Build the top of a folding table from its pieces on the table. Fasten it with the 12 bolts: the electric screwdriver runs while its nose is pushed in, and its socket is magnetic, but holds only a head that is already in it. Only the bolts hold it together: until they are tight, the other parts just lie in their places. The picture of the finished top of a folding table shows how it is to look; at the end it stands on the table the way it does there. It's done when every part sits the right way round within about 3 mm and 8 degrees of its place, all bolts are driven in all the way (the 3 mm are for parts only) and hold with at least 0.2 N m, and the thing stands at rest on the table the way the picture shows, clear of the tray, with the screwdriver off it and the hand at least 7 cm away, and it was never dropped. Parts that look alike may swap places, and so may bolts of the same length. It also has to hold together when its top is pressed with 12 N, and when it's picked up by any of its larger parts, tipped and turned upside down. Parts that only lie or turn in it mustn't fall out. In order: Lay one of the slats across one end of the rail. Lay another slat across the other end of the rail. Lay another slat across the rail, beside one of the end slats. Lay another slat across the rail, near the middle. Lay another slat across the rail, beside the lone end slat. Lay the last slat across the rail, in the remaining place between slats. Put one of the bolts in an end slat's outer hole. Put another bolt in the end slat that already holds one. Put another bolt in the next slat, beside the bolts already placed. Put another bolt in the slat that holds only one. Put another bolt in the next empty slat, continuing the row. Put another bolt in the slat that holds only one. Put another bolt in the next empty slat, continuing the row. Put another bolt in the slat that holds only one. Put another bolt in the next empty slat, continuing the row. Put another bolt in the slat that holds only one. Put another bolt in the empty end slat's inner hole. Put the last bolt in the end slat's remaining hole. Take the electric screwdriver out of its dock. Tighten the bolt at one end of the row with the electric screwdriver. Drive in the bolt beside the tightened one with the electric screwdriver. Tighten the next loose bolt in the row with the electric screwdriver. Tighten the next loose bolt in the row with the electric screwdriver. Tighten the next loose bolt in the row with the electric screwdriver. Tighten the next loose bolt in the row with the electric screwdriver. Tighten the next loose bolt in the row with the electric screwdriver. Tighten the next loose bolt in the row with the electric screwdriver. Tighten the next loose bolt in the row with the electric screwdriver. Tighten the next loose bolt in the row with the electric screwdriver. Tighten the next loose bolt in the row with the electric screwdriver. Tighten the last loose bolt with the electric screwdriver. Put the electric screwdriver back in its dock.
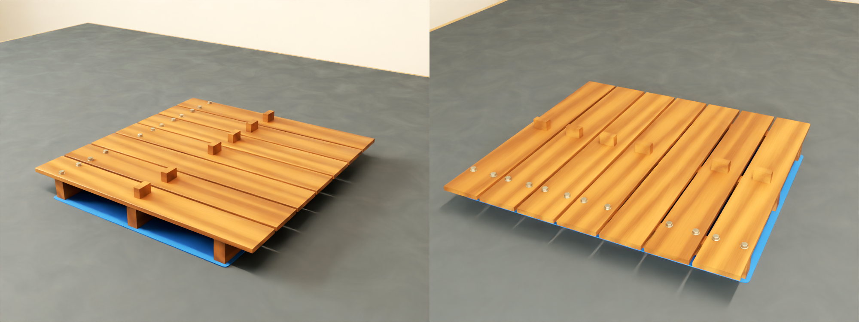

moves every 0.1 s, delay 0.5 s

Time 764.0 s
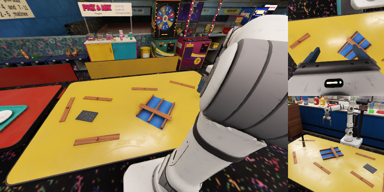C541 R584574351500600500401500483110e531516275 E489541

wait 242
R500499500
R500497500
R499492500
R498486501500500500460
R493484504500500500460
R487485510500500500460
R477493516500500500460
R467502523500500500460
R459510526500500500460
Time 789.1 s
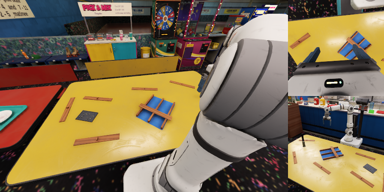C541 R583571351500600500401500483110e531516275 E489541

R456514527500501501460
R454517525500501501460
R452519522500500501466
R451519520501500500500
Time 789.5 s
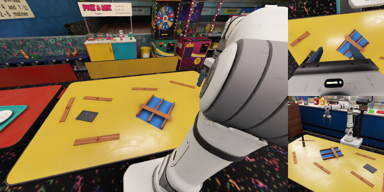C541 R576567356500600500401500483080e531516276 E489541

R450519519
R449519517
R447519514500501501500
R447518510
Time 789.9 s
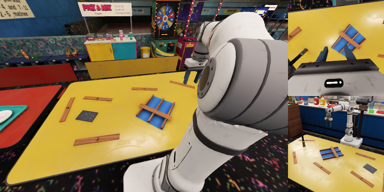C541 R558573367500600499401500484044e531516279 E489541

R449519506
R450521503
R449521502
R448521500
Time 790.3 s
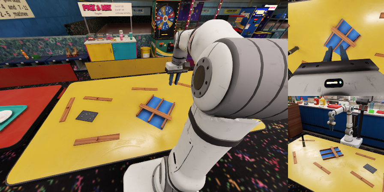C541 R537581374500600500401500484024e530516283 E489541

R447522498
R448522494500501501500
R450521490
R452521487
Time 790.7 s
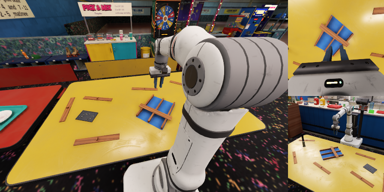C541 R516589376500600500401500485024e527517287 E489541

R453520486
R452521485
R452523482
R453524478
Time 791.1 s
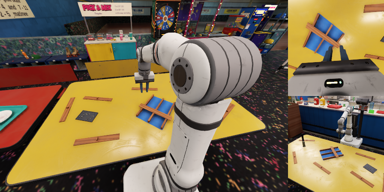C541 R494598375500600500401500485024e523518291 E489541

R456523476500501501500
R458523475
R460523474
R459523472
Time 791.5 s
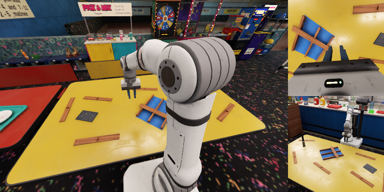C541 R475606369500600500401500486024e517519293 E489541

R459523471
R460524468
R463526465
R465527463500501500500
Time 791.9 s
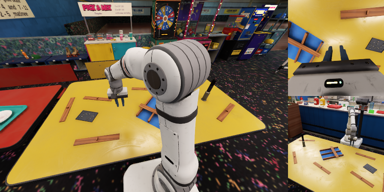C541 R456616359500600500401500486024e510521295 E489541

R467527463
R469527466
R472528469
R478527476
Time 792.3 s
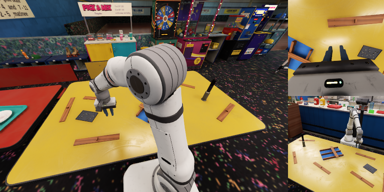C541 R440626346500600500401499486024e501523295 E489541

R486523484
R494516492
R498509497
R500504499
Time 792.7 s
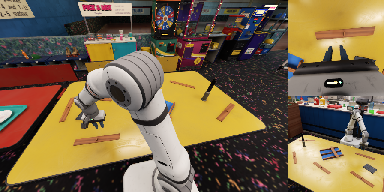C541 R426637332500600500401500487024e490527294 E489541

R500501500
hold
hold
hold
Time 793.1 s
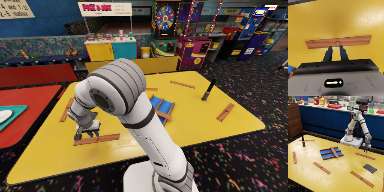C541 R421646326500600500401500487024e485529294 E489541

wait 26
R500501500
R499503501
R499508502
R497515503
R497521503
R497523503
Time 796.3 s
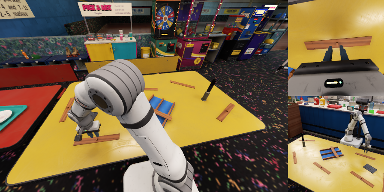C541 R421647326500600500401500487024e485529295 E489541

R498521502
R499515501
R500510500
R500505500
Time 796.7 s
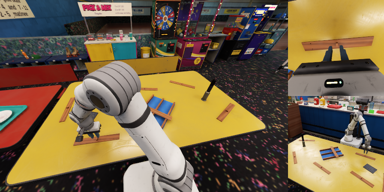C541 R420652327500600500401500487024e481532297 E489541

R500503500
hold
hold
R500499500500500500476
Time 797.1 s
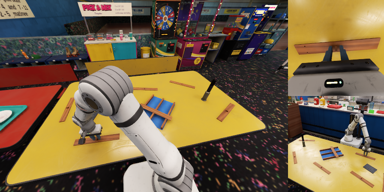C541 R420659327500600500401500488024e477535299 E489541

hold
hold
hold
hold
hold
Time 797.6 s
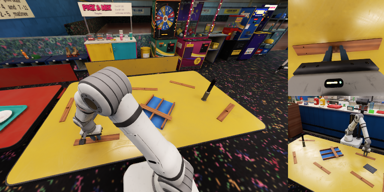C541 R420660327500600500401500487024e477535299 E489541

hold
hold
hold
hold
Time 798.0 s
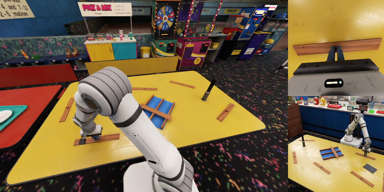C541 R420660327500600500401500487007e477535299 E489541

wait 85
R500499500
R500497500
R500491500
R500483500
R500477500500499500500
R502474500500498500500
R509475503500493500500
R519477507499486500500
R529481512499478500500
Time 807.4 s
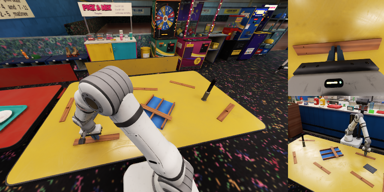C541 R420656327500600500401499487007e479534298 E489541

R536485515500473500500
R539489516501469500500
R540492517500468500500
R541494517500468499500
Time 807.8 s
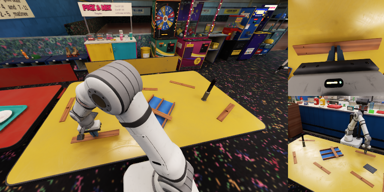C541 R423646329499600499403499477007e486529296 E489541

R542494516500468499500
R542494516501468499500
R542495517501468500500
R542497518500468500500
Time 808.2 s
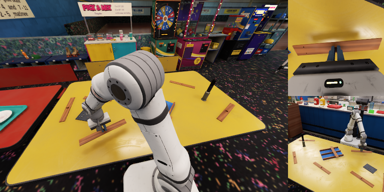C541 R439641335499600499421498439007e497524295 E489541

R541498517500467499500
R541498517500467499500
R541498516501467499500
R542498516501468500500
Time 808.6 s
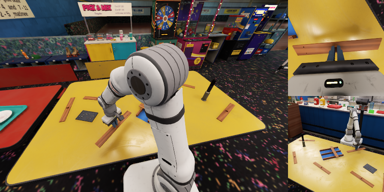C541 R457639342499600499456499410007e507521294 E489541

R541499515500468500500
R541500515500468499500
R542501516501468499500
R543503516501468500500
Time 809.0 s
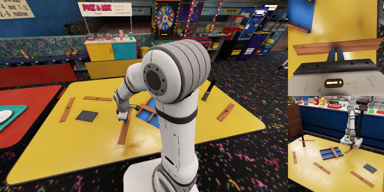C541 R474638349500600499501499400007e514519294 E489541

R543505517500467500500
R539509516500470499500
R533512514501474499500
R524515510501481500500
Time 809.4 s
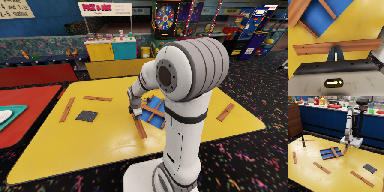C541 R491638356500600500545500411007e520519294 E489541

R515517507500488500500
R507516504
R502513501
R500508500
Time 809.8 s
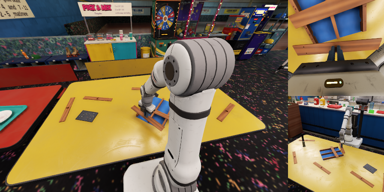C541 R507642362500600500578500437007e523520298 E489541

hold
R499501500
hold
R500500500
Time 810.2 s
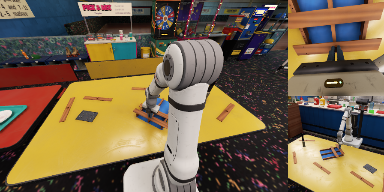C541 R511648364500600500584500446007e523521304 E489541

hold
hold
hold
hold
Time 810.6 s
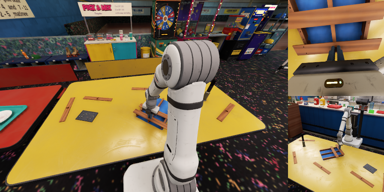C541 R511649364500600500584500446007e523522305 E489541

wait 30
R500500501500499500500
R499502503
R498504504
R499505503
R500504501
R500504500
R500504500
R500504500
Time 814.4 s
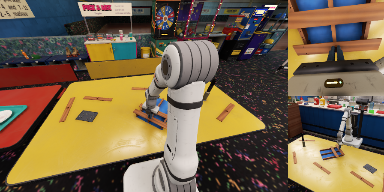C541 R511650365500600500584500446007e523522307 E489541

R500503500
R500503500
R500503500
R500502500
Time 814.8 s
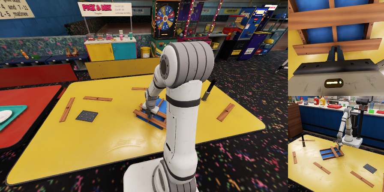C541 R511652365500600500584500446007e522523308 E489541

R500502500
R499502500500499500500
hold
R499501499
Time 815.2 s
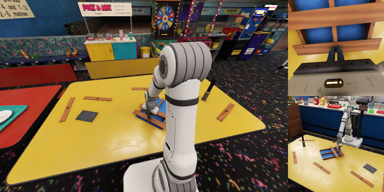C541 R511653365500600500584500446007e522523309 E489541

R499501499500500500500
R500501499
hold
R501501499
hold
R501501500
hold
R500502500
R500503500
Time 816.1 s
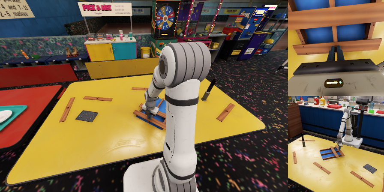C541 R511653365500600500585500447007e522523309 E489541

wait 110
R500503500500500500517
hold
hold
hold
hold
hold
hold
R500499499
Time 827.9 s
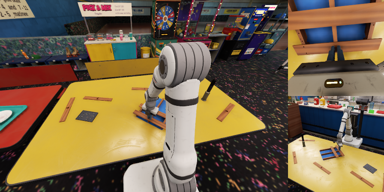C541 R511654365500600500585500447016e522524310 E489541

R500497499
R500491500
R501483501
R505478499
R511476495500501500500
R523477491500503500500
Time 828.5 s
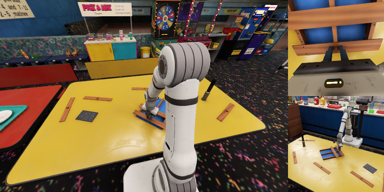C541 R511654365500600500585500447024e522523309 E489541

R535480487500505500500
R545486484500506500500
R550491483500506500500
R547494484500506499500
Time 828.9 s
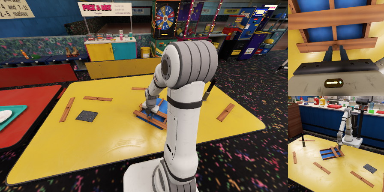C541 R512647365500600500585500447024e524521302 E489541

R541496485500506499500
R529498489
R517500493500502499500
R507501498
